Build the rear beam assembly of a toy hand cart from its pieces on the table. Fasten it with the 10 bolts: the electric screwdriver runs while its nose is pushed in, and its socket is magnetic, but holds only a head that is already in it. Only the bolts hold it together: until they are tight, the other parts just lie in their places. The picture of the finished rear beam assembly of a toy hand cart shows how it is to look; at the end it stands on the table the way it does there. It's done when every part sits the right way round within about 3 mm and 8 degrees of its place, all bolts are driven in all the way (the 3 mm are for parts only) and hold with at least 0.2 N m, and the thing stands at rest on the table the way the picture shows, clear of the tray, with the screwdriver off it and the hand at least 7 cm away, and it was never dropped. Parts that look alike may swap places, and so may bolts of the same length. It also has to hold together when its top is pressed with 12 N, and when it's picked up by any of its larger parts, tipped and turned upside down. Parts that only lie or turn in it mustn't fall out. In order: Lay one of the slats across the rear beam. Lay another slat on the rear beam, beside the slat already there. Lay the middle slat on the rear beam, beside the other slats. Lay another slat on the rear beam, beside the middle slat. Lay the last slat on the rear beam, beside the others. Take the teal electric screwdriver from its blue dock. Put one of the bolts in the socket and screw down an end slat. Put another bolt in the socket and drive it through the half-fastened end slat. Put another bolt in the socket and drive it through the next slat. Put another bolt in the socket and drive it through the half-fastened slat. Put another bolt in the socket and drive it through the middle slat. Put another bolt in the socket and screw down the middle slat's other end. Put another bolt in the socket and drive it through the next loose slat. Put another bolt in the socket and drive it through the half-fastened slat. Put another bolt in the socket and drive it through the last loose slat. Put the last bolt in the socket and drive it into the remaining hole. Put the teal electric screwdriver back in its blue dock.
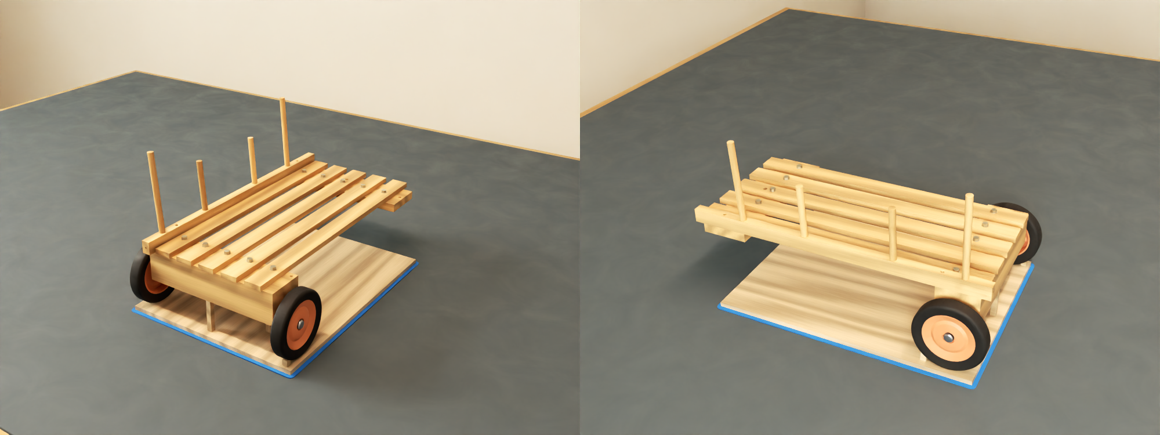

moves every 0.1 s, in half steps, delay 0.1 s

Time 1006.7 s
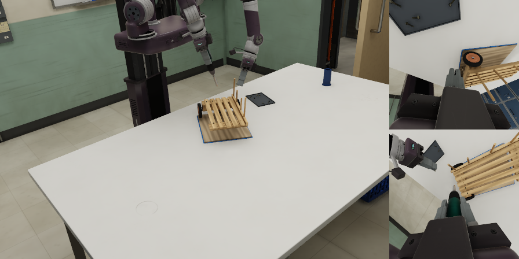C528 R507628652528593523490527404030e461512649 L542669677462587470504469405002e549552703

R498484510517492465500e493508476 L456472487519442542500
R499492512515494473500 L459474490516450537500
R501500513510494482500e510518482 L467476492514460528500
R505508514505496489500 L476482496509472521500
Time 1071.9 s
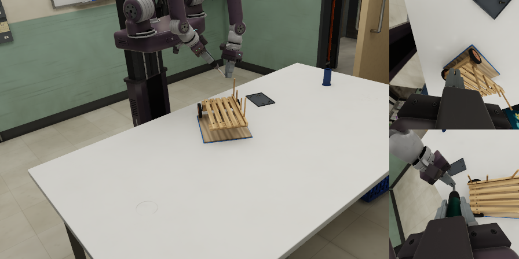C528 R508627657551576540522533408031e467515640 L529657674475595480562500421002e531535697

hold
hold
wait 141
L498498501500500500515
L498500501500500500508
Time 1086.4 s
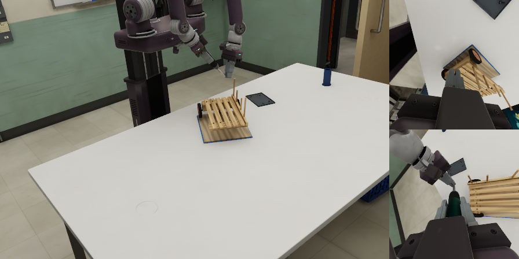C528 R508627657551576540522533408031e467515640 L529657674475595480562500421002e531535697

hold
L498498501500500500496
hold
R496494499
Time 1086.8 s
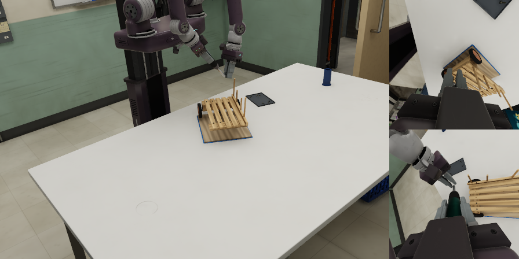C528 R508627657551576540522533408031e467515640 L529657674475595480562500421013e531535697

R494492499 L500500500500500500497
R493490496500500500500
R491486494498500501500
R494486490494500507500 L500498502498502500500
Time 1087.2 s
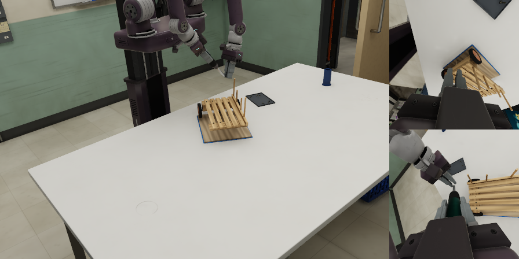C528 R507626656551577540522533408031e466515640 L529657673475595480562500421010e531535697

R500490490491500512500 L503500503495508497500
R508498492485500519500 L514504503491522494500
R516508494479500528500 L523510506487536493503
R520514494476500533500 L532514505482550490503
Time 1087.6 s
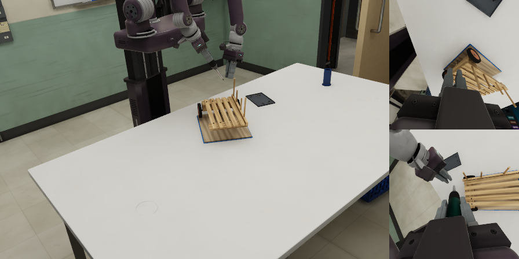C528 R508625654541585532518527405031e466510642 L531658674476595479552495415010e531536698

R524516493474500531500 L540516503479560487497
R520512494477500525500 L538514503479556485497
R514508495485500519500 L526512504484542488500
R509504496489500514500 L516510504490530491500
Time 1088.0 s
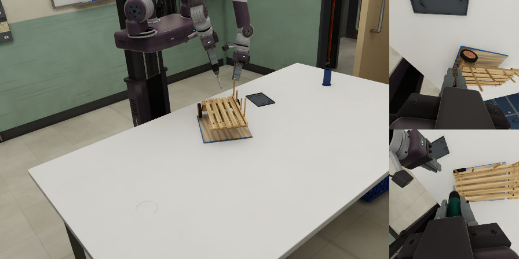C528 R513629652520597516514513402031e479507647 L539661674475594475515478404010e535541702

R507500498489500512500 L514508501492526492500
R509500498489500512500 L514508501490526491500
R511506498491500512500 L516508502490528491500
R511510498491500510500 L520510503488532491503
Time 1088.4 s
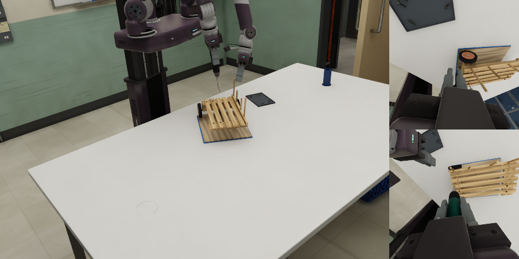C528 R514631652510599508513507401031e488506649 L542664675475593473494471404010e536545704

R511508496491500510500 L522510503486536489503
R509508496491502510500 L524512504484542488497
R505510495492502506500 L533516502479554483500
R501510496495500503500 L539522501476562480500
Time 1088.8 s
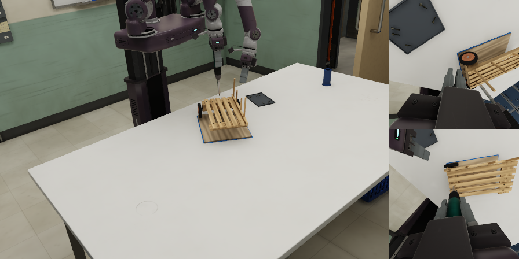C528 R517633651502600502512502401031e493509652 L548666675474592471464463414009e538549706

R498506500 L543526502475566477500
L545526502475566477500
R498498501 L544526504475566476500
L544526506475564474503
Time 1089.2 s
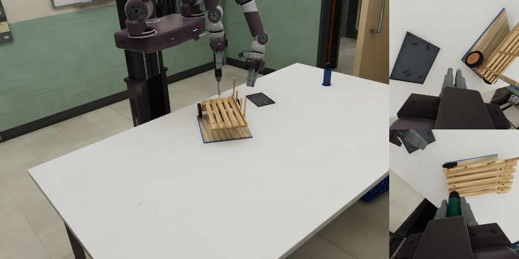C528 R517635651501600501513501401031e494511652 L557672676473590467424459450009e542558709

L544528506474564473503
L544528504474566473497
L543528502474564473500
L542528504474562471500
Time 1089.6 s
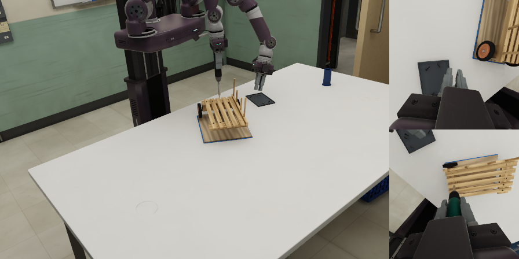C528 R517635651501600501513501401031e495511652 L567678677472589463405470499007e545569712

L540530503474562471500e525548508
Re502502500 L538530503477556474500e530540503
L528526503482544479500e531532501
L522522501486532482500
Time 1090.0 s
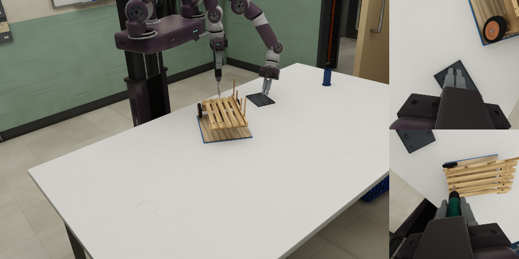C528 R517635651501600501513501401031e494512652 L575685677472587459410491543007e551579714

L510522500491520487500e512524501
Re506498499 L506512499496510493500
L500510500
L498506500
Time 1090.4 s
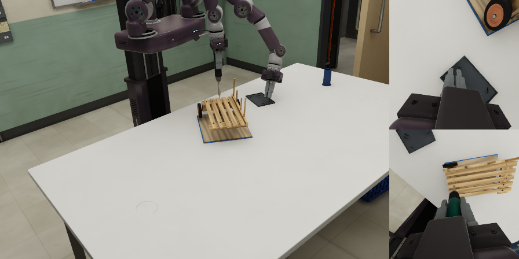C528 R517635651501600501513501401031e494511652 L578689678472586458417500555007e554584714

hold
hold
R496496499
hold
hold
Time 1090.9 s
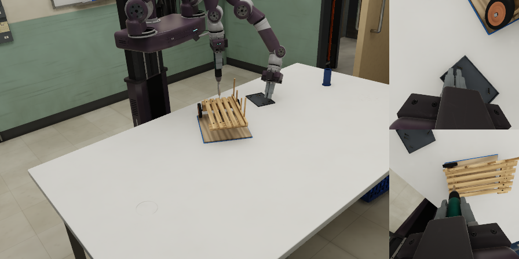C528 R517635651501600501513501401031e495511652 L578690678472587458416500555007e554585714

hold
hold
hold
hold
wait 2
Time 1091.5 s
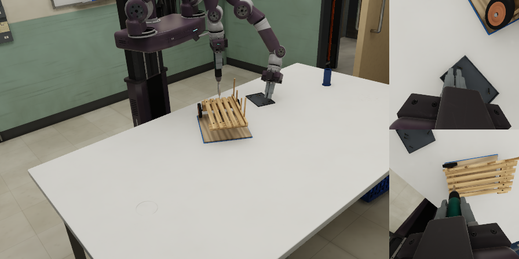C528 R517635651501600501513501401031e495511652 L578690678472587458416500555007e554585714

hold
hold
hold
hold
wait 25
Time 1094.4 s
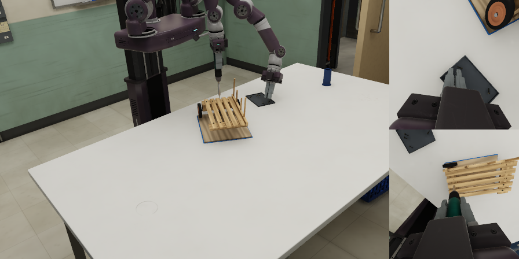C528 R517635651501600501513501401031e495511652 L578690678472587458416500555007e554585714

hold
hold
hold
hold
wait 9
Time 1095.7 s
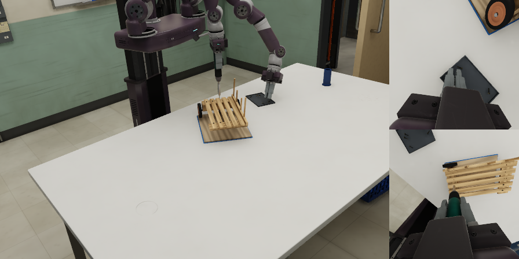C528 R517635651501600501513501401031e495511652 L578690678472587458416500555007e554585714

hold
hold
hold
hold
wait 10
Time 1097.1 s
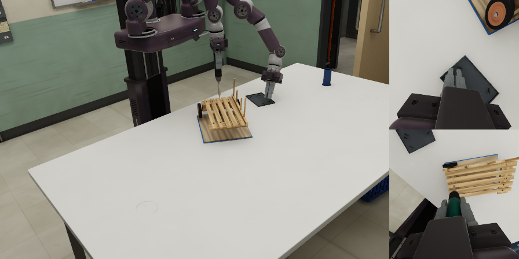C528 R517635651501600501513501401031e495511652 L578690678472587458416500555007e554585714

hold
hold
hold
hold
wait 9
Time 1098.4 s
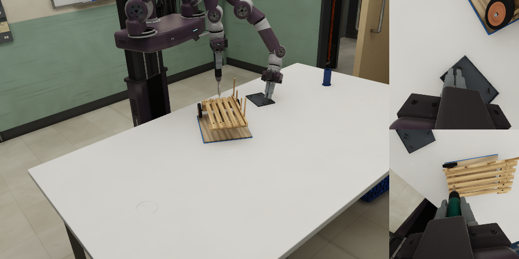C528 R517635651501600501513501401031e495511652 L578690678472587458416500555007e554585714

hold
hold
hold
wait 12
L498498500500500500503
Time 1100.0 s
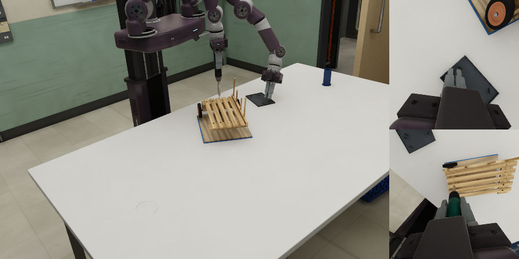C528 R517635651501600501513501401031e495511652 L578690678472587458416500555007e554585714

L499500498
L497502495
L497506495
L497508497
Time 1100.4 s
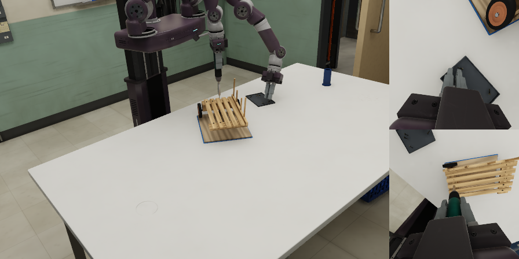C528 R517635651501600501513501401031e495511652 L578691677472586458416500555009e554586714

L496508499
L498508500
L498508500e507506498
L498508501
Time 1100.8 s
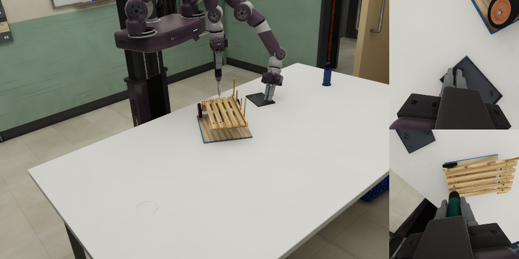C528 R517635651501600501513501401031e495511652 L578693677472586458417499555009e554588714

L498506501
hold
L496500499
L496500499
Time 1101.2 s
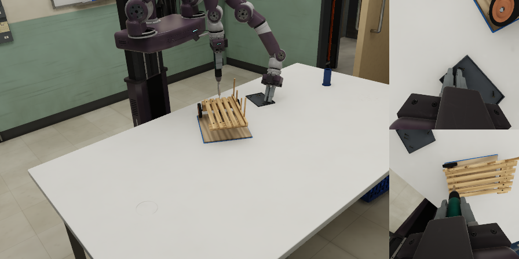C528 R517635651501600501513501401031e494511652 L578694677472586458416500555009e554589714

hold
L498500500
hold
L498498500
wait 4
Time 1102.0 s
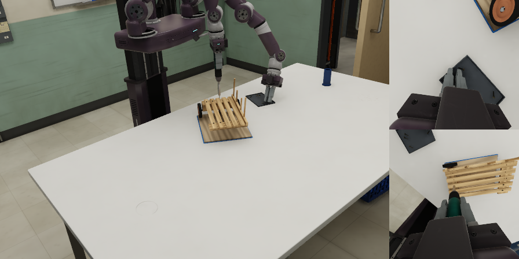C528 R517635651501600501513501401031e494511652 L578695677472586458416500555009e554589714

hold
hold
hold
hold
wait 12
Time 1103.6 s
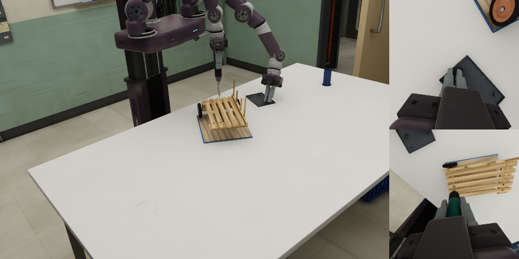C528 R517635651501600501513501401031e494511652 L578695677472586458416500555009e554589714

hold
hold
hold
hold
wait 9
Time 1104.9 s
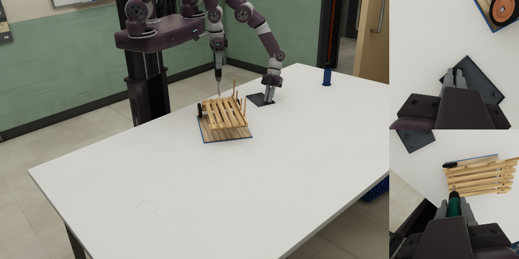C528 R517635651501600501513501401031e494511652 L578695677472586458416500555009e554589714

hold
hold
hold
hold
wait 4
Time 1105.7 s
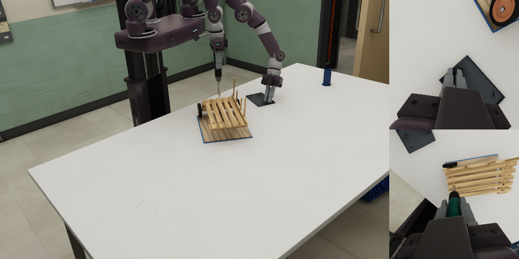C528 R517635651501600501513501401031e494511652 L578695677472586458416500555009e554589714

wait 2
R492500498
R489502495
R491504496
R494504499
R496504499
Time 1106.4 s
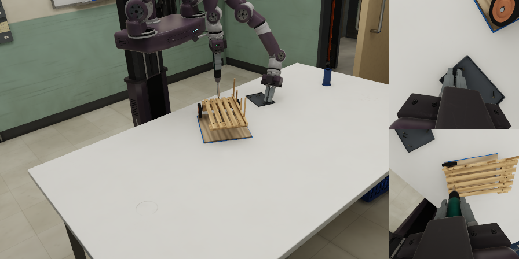C528 R516636650501600501513501401031e495512652 L578695677472587458416500555009e554589714

R498504500
R498502500
R498502501
hold
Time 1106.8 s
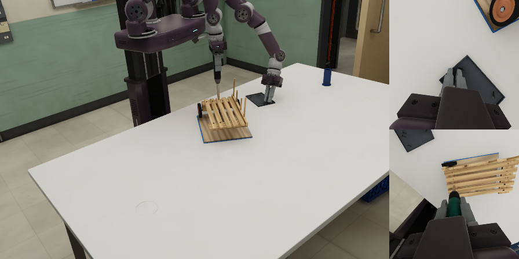C528 R516638650501600501513501401031e496513651 L578695677472586458416500555009e554589714

R498500500
hold
R496500499
R496500499
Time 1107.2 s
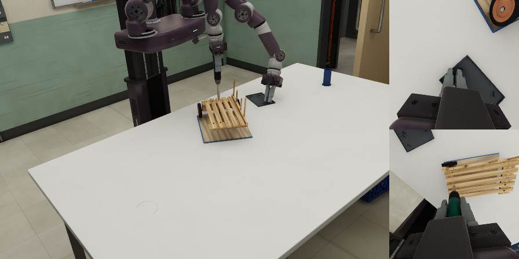C528 R516638650501600501513501401031e496514651 L578695677472586458416500555009e554589714

R498496500
R498496500
hold
hold
hold
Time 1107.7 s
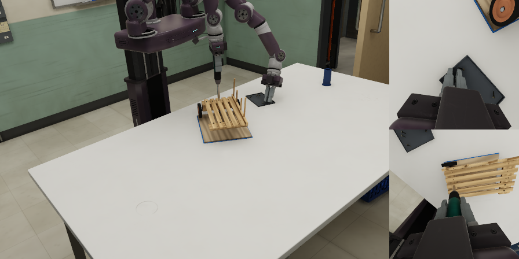C528 R516638650501600501513501401031e496514651 L578695677472586458416500555009e554589714

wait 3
R496498499
R494498499
R492498498
hold
R499498498
hold
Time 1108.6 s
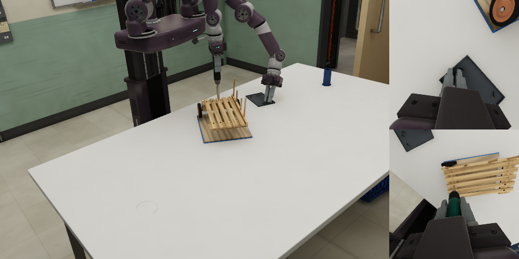C528 R516639650502600501513501401031e496514651 L578695677472587458416500555009e554589714

R500498500
hold
R498496501
R497496503
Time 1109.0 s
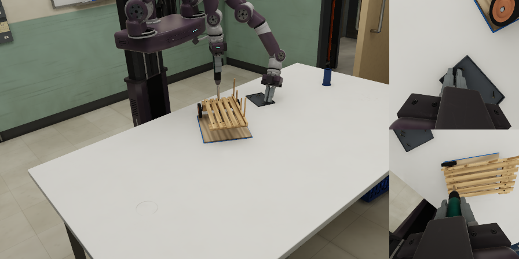C528 R516639650501600501513501401031e496514651 L578695677472586458416500555009e554589714

hold
R495496503
hold
R496496501
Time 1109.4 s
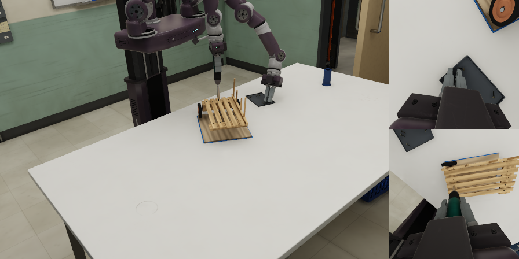C528 R516639650501600501513500401031e496514652 L578695677472587458416500555009e554589714

R496496499
R494496499
R496498499
R498498500
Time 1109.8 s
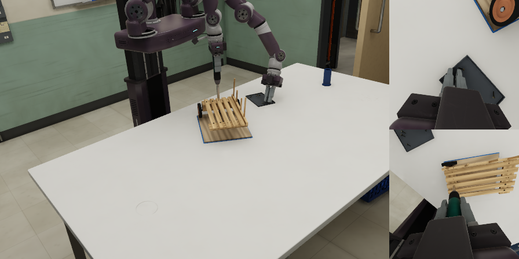C528 R515639650502600501513500401031e496514652 L578695677472586458416500555009e554589714

R500498500
hold
hold
hold
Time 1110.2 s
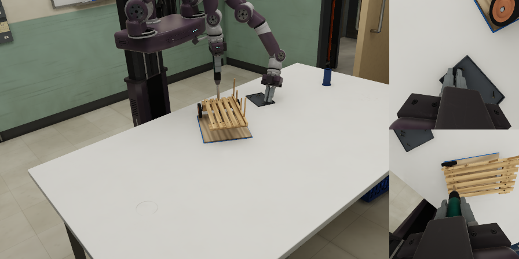C528 R516639650501600501513500401031e496514651 L578695677472586458416500555009e554589714

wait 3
R498498500
R498502500
R498506501
R496506501
R496506501
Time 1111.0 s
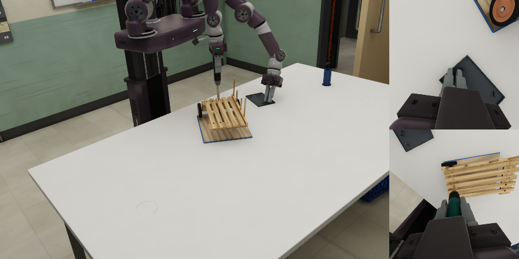C528 R516640650501600501512500401031e497515651 L578695677472587458416500555009e554589714

R498506500
hold
hold
R498504501
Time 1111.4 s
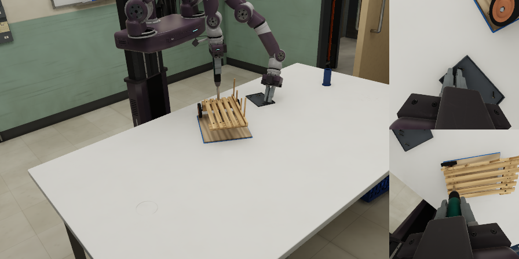C528 R516641650501600501513500401031e498516651 L578695677472587458416500555009e554589713

hold
hold
R498502501502502500500
hold
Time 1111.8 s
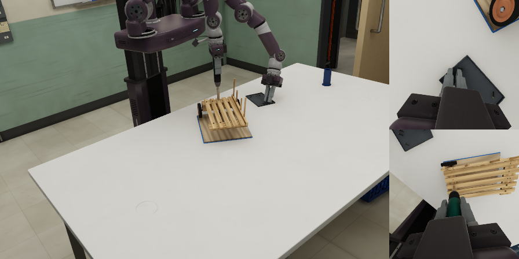C528 R516641650501600500513500401031e498516651 L578695677472586458416500555009e554589714

R498504501
hold
hold
hold
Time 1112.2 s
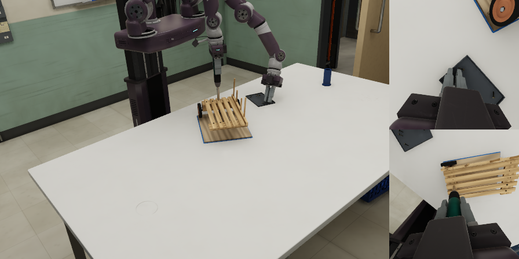C528 R516641650501600500512500401031e498516651 L578695677472587458416500555009e554589714

hold
hold
R498504501
hold
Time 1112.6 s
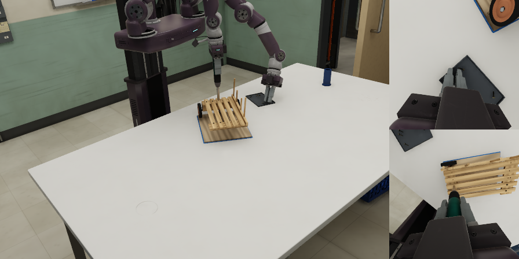C528 R516641650501600500512500401031e498516651 L578695677472587458416500555009e554589714

hold
R500502502
hold
R500502502
